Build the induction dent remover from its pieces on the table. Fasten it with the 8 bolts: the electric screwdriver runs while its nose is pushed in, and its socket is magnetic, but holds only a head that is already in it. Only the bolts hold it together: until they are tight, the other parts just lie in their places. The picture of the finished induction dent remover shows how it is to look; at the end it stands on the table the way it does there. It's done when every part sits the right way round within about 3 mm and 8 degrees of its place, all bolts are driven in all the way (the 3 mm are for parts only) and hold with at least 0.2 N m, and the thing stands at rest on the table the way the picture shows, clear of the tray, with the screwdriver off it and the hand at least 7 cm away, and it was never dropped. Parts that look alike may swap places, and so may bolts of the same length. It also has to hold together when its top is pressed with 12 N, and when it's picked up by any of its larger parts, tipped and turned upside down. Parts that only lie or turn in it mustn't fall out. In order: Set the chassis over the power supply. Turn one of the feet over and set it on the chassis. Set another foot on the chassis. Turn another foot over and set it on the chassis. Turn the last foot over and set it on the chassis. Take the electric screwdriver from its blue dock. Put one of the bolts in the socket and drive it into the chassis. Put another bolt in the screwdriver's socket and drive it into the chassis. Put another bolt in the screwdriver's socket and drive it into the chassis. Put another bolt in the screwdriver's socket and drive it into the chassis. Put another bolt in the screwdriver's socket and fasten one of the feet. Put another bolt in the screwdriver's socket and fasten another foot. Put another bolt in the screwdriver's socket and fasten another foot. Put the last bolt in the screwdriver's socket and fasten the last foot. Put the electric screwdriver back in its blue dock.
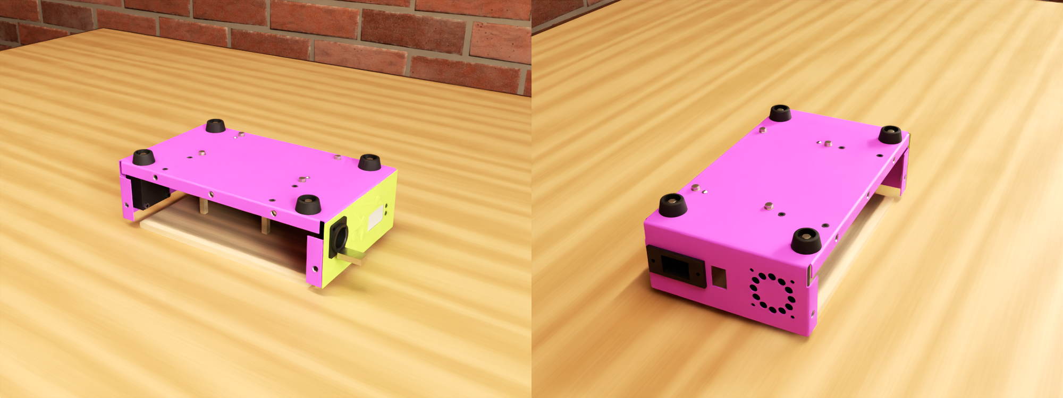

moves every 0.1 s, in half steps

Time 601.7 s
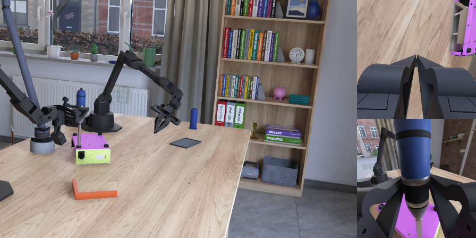C513 R417580630559497581581500441034 L479616689456582462416448484002

L424462426511444559500
L425460430513446561500
L428458434515448562500
L426456436516452564500
L429456439518454564500
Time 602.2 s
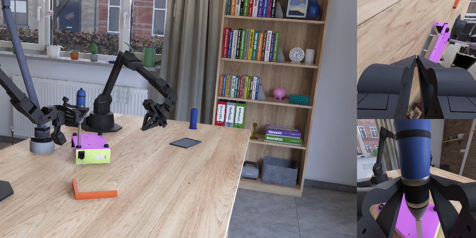C513 R417580630559497581581500441034 L466610677441564451457424451002

L430456441520456565500
L432454443523458566500
L435454446525462568500
L438454450527464567500
L441458453530468569500
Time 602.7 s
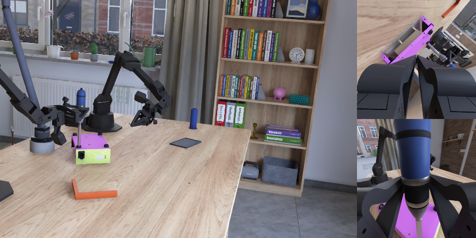C513 R417580630559497581581500441034 L453604666431545443510428431002

L446464456530470569500
L448470457532472570500
L453476460534474570500
L456482464534478570500
L461486467533480566500
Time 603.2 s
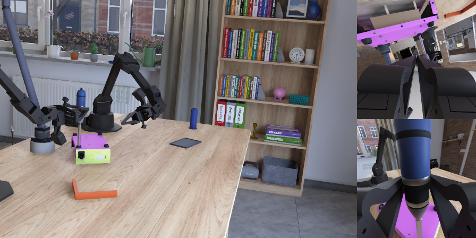C513 R417580630559497581581500441034 L444601659426525438552463423002

L466488471529484559500
L471490476525488549500
L479490483518492539500
L484490487513494528500
L490490492506498517500
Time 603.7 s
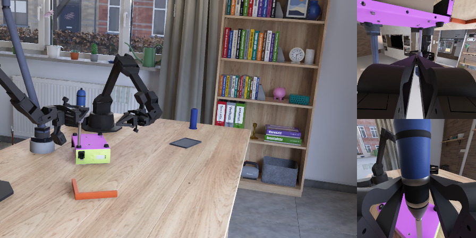C513 R417580630559497581581500441034 L440601655425514435565493424002

hold
L495488497499500504500
hold
hold
hold
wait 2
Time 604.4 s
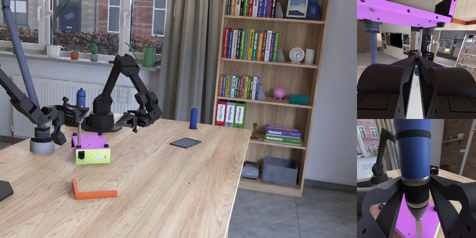C513 R417580630559497581581500441034 L440601655425513435565496424002

hold
hold
hold
hold
hold
L498488499
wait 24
R500506500499500502500
R500496502502500500500
R500486502504500499500
R501476504507500496500
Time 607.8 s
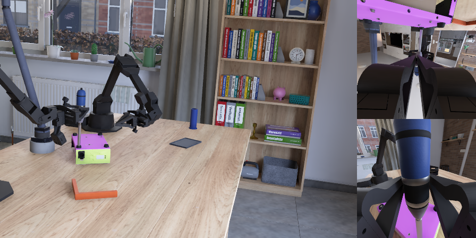C513 R417580630559497581581500441034 L440601655425513435565496424002

R501472504
hold
R501482504503500497500
R500496502502500500500
R500508502499500502500
R498520500495500503500
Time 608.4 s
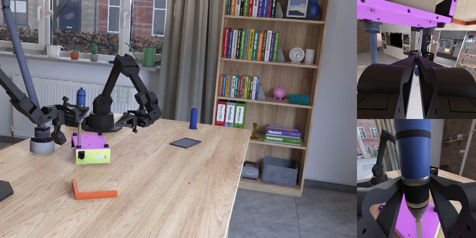C513 R417580630559497581581501441034 L440601655425513435565496424002

R498524499493500506500
hold
R496522499
hold
hold
R496520499
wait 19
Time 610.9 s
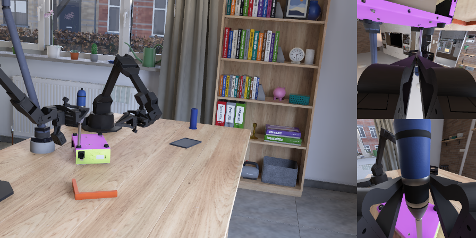C513 R417581630559497581581501441034 L440601655425513435565496424002

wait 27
R498516499
R500508500496500501500 L500482498496500499500
R502500500500500500500 L501480498
R502490500501500498500 L503480497495500497500
R502480501505500497500 L503478497
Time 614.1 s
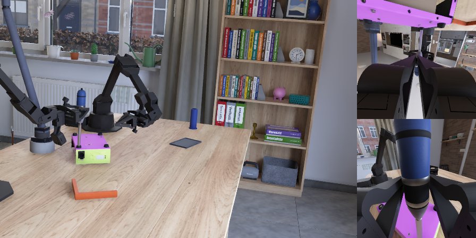C513 R417581630559497581581501441034 L440601655425513435565496424002

R502472501507500494500
R504466501509500494500
R507460502
R509450502509500496500
R511438503
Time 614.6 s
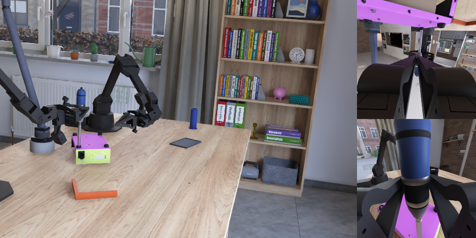C513 R417580630559497581581501441034 L440601655425513435565496424002

R511420503
R507400502
R507388502
R506386500512502491500
R509382502
